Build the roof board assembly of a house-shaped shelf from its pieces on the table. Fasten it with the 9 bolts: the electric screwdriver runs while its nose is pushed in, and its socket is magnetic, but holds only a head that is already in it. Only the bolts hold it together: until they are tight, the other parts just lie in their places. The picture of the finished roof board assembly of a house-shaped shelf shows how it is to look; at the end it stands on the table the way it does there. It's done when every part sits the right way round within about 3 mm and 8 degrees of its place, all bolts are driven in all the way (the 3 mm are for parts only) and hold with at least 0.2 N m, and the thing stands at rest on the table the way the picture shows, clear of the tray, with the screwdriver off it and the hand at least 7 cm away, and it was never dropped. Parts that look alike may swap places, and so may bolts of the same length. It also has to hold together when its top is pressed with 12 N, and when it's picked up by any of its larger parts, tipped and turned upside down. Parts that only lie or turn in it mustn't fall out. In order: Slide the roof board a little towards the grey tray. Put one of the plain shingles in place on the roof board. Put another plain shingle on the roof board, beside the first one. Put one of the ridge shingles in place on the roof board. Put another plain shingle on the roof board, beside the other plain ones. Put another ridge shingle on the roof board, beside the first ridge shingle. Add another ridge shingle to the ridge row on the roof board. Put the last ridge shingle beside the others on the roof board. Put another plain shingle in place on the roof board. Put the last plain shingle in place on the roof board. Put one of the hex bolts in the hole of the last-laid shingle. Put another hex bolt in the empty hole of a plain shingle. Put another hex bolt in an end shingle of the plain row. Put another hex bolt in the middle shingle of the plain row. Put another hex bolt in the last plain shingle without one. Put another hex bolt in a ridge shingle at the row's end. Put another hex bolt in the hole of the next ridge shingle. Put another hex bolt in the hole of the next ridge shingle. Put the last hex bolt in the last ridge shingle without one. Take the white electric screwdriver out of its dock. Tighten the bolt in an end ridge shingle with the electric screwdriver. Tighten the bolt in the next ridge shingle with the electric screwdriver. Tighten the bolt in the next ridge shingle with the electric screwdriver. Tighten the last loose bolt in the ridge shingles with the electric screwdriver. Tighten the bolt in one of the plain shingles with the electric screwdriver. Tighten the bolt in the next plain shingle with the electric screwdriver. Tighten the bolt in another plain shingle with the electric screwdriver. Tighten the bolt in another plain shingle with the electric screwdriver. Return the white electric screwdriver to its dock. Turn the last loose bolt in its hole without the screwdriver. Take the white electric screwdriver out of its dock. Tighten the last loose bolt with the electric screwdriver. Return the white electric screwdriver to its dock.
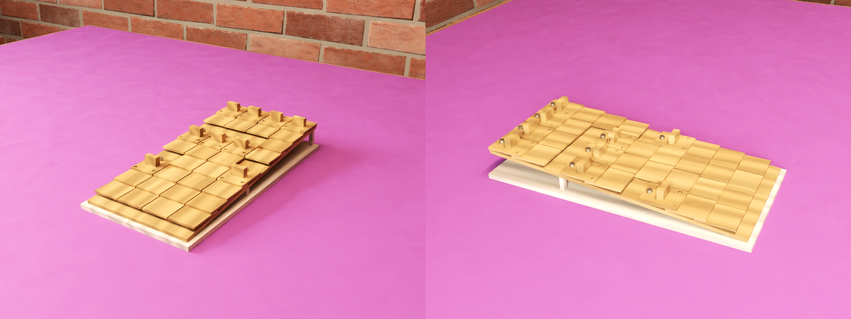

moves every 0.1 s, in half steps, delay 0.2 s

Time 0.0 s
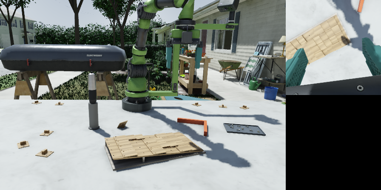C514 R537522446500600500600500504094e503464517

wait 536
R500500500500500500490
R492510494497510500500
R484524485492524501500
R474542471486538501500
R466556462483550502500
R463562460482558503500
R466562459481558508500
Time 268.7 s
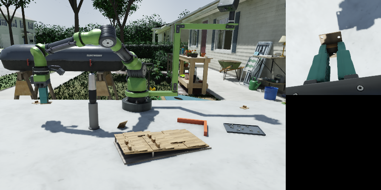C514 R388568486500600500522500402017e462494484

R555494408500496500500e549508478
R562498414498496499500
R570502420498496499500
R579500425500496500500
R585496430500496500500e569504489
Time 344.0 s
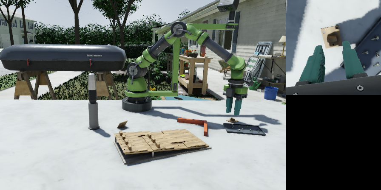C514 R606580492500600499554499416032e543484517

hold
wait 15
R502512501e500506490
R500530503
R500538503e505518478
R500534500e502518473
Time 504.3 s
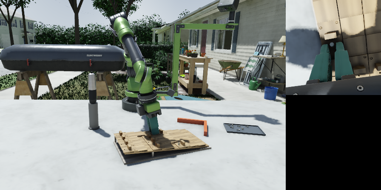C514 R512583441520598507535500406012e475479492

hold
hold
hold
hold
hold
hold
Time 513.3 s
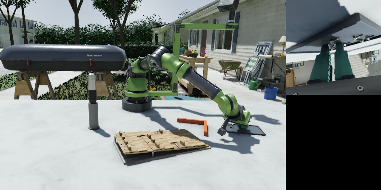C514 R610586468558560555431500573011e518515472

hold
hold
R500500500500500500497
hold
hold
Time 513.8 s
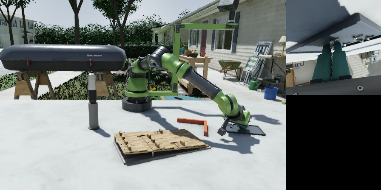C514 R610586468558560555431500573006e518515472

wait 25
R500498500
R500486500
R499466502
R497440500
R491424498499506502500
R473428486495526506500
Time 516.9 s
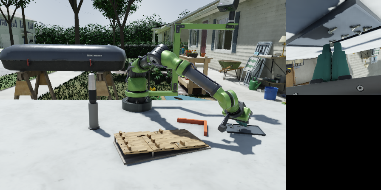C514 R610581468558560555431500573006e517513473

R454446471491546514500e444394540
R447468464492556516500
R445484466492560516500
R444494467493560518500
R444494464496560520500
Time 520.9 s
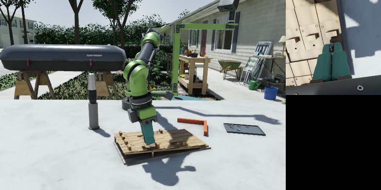C514 R507578410519598507535500406006e510497478

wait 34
R500502500
R503508500
R506514499
R504514501
R500510500
R498508499
R498508499
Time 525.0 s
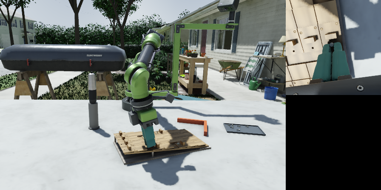C514 R508580410519598507535500406006e510498477

R500506500
R500506500
hold
hold
hold
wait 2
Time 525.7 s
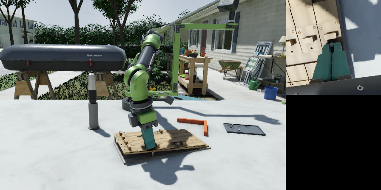C514 R507581409520598507535500406006e510498477

R500506500
hold
hold
hold
hold
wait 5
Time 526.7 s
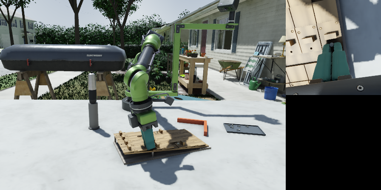C514 R507582409519598507535500406006e510499477

hold
hold
hold
hold
hold
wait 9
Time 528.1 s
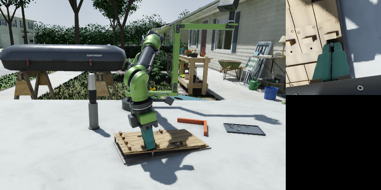C514 R507582409519598507535500406006e510499477

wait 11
R500502500500500500506
hold
hold
hold
hold
hold
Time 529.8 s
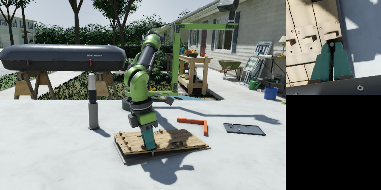C514 R507582409519598507535500406010e510499477

hold
hold
hold
hold
hold
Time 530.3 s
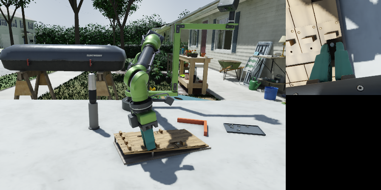C514 R507582409519598507535500406012e510499477

hold
hold
hold
hold
hold
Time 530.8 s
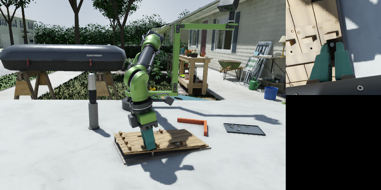C514 R507582409519598507535500406012e510499477

hold
hold
hold
hold
hold
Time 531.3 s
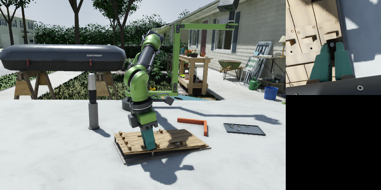C514 R507582409519598507535500406012e510499477

hold
hold
hold
hold
hold
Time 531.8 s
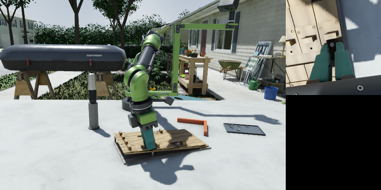C514 R507582409519598507535500406012e510499477

hold
hold
hold
hold
hold
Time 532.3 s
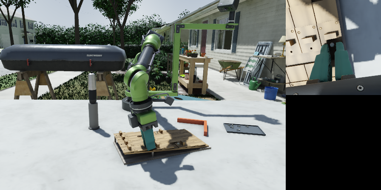C514 R507582409519598507535500406012e510499477

hold
hold
hold
hold
hold
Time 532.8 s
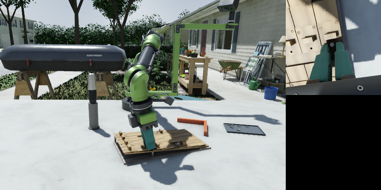C514 R507582409519598507535500406012e510499477

hold
hold
hold
hold
hold
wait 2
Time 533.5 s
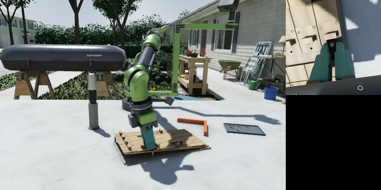C514 R507582409519598507535500406012e510499477

hold
hold
hold
hold
hold
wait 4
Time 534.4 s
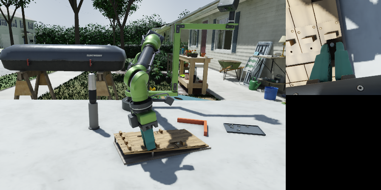C514 R507582409519598507535500406012e510499477

hold
hold
hold
hold
hold
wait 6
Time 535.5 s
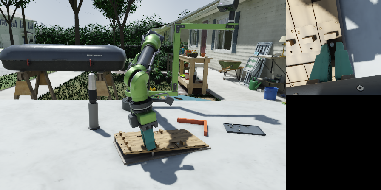C514 R507582409519598507535500406012e510499477

hold
hold
hold
hold
hold
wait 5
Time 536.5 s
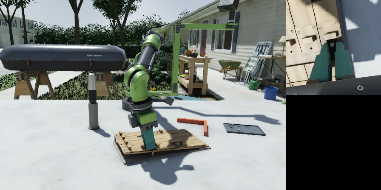C514 R507582409519598507535500406012e510499477

hold
hold
hold
hold
hold
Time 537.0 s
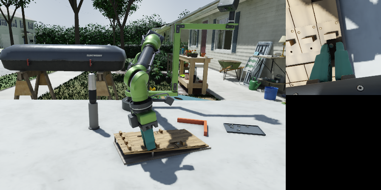C514 R507582409519598507535500406012e510499477

hold
hold
hold
hold
hold
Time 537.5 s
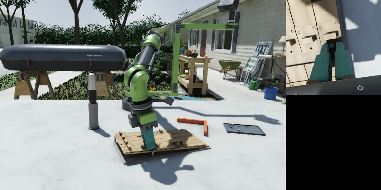C514 R507582409519598507535500406012e510499477

hold
hold
hold
hold
hold
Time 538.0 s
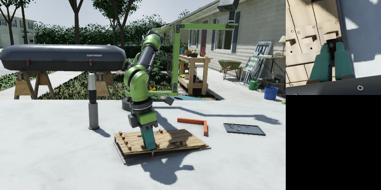C514 R507582409519598507535500406012e510499477

hold
hold
hold
hold
hold
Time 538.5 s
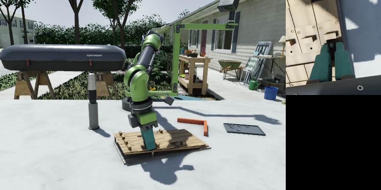C514 R507582409519598507535500406012e510499477

hold
hold
hold
hold
hold
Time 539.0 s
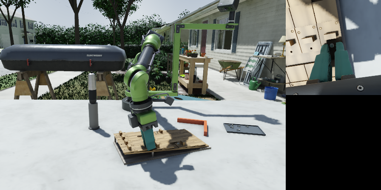C514 R507582409519598507535500406012e510499477

hold
hold
hold
hold
hold
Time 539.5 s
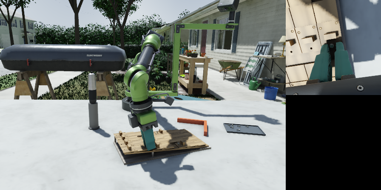C514 R507582409519598507535500406012e510499477

hold
hold
hold
hold
hold
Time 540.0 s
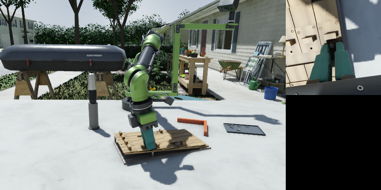C514 R507582409519598507535500406012e510499477

hold
hold
hold
hold
hold
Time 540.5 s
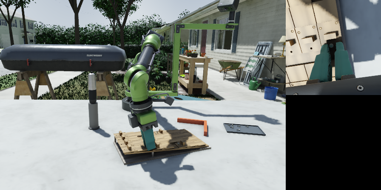C514 R507582409519598507535500406012e510499477

hold
hold
hold
hold
hold
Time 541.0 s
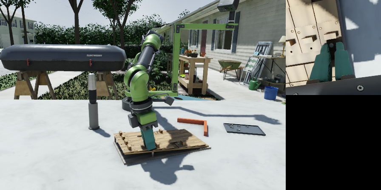C514 R507582409519598507535500406012e510499477

hold
hold
hold
hold
hold
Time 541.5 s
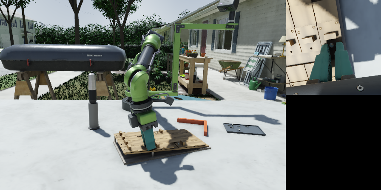C514 R507582409519598507535500406012e510499477

hold
hold
hold
hold
hold
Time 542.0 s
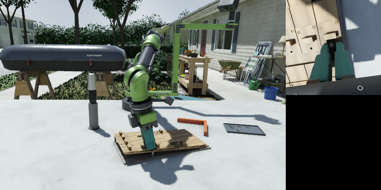C514 R507582409519598507535500406012e510499477

hold
hold
hold
hold
hold
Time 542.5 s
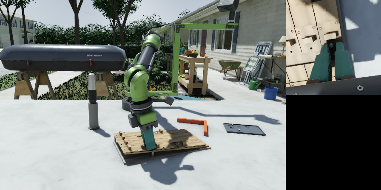C514 R507582409519598507535500406012e510499477

hold
hold
hold
hold
hold
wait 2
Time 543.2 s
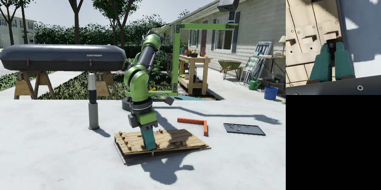C514 R507582409519598507535500406012e510499477

hold
hold
hold
hold
hold
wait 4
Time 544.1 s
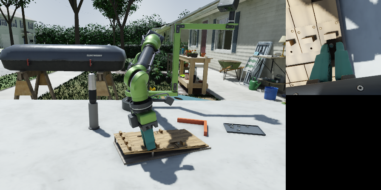C514 R507582409519598507535500406012e510499477

hold
hold
hold
hold
hold
hold
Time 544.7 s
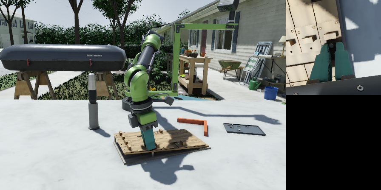C514 R507582409519598507535500406012e510499477

hold
hold
hold
hold
hold
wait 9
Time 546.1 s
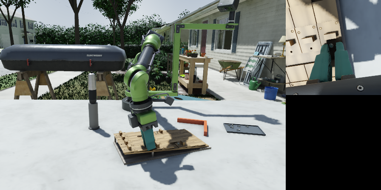C514 R507582409519598507535500406012e510499477

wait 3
R500496500
R500482500
R504464501500500500503
R514446509499504502503
R533442519499508502503
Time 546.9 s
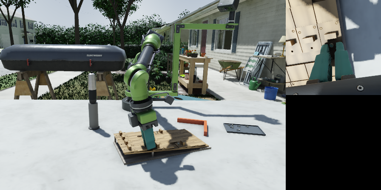C514 R507580409519598507535500406012e510498477

R565458535499514504503e547460546
R585476548501520506496
R588488554501522506500
R585494554499522504500
R588496554498522506500
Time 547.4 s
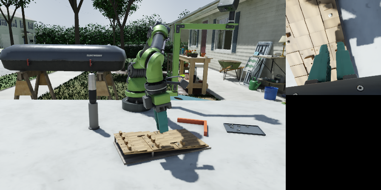C514 R520569416517598504525500403015e519488487

R591494553499522507500
R588494554501522506500
R584496553501522506500
R586502552501522506500e527492543
R592506552501522506500e515492533
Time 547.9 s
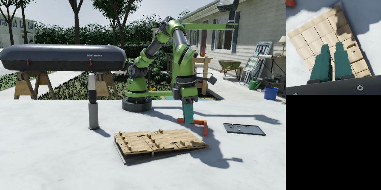C514 R544567431512599500504500400011e531482503

R592506555501522506500e510492526
R591506556501522506500e511496522
R589510555502522504500e513504513
R590514551502522504500e516510505
R590516548502522504500e521518499
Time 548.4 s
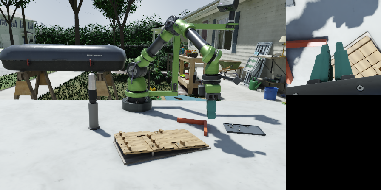C514 R568569446506600498484499401011e537480512

R586516547501522506500e522524495
R585516548502522504500e523526493
R574524545502520504500e523530488
R554540531502514504500e520532482
R533548517502508501500e513530477
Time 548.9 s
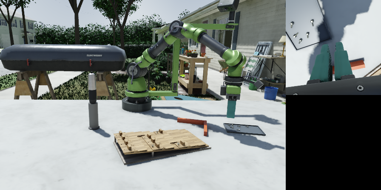C514 R592573459502600499464500407011e542485512

R515544507
R506532502
R502516501
hold
hold
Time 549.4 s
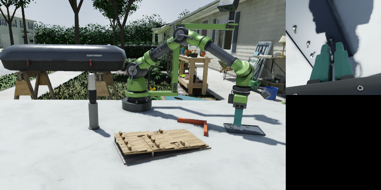C514 R600583464500600500458500409011e546492508

R500500500
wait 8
R501502498
R510510498500502500500
R513520497
R510520498
R507518498
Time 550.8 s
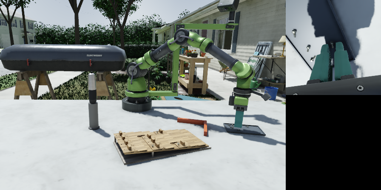C514 R602585463500600500457500410011e547494508

R503514500
R500512500
hold
hold
R500502500500500500496
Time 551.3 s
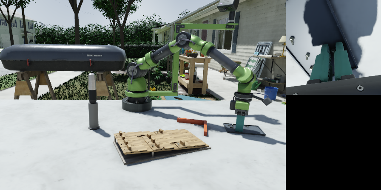C514 R603589463500600500457500410011e549497507

hold
hold
R500502500500500500504
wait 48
R500496500
R500484500
R500472500500496500500
R497470500500484500500
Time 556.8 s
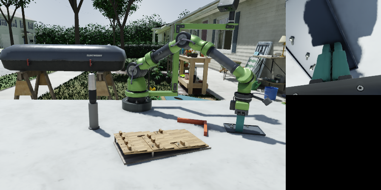C514 R603589463500600500457500410007e549497507

R494476501500470500500e484484495
R490490502500454500500
R487496503500442500500
R487500503500438500500
R487500500500438500500
